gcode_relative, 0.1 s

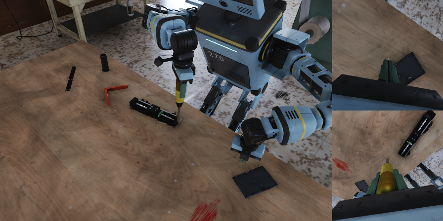R 517 61 283, 0 0 -100, -54 -84 0, 35. L 448 350 58, -18 -5 -98, -29 96 0, 2. Base. Camera 1092 535 879, -53 -50 -68, -70 72 1

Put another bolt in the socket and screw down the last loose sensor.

T1 G91 G1 X0.0 Y0.0 Z0.0 A0.0 B0.0 C0.0 S25.1
T2 G91 G1 X-0.2 Y4.0 Z0.1 A0.4 B-0.8 C4.0 S0.0
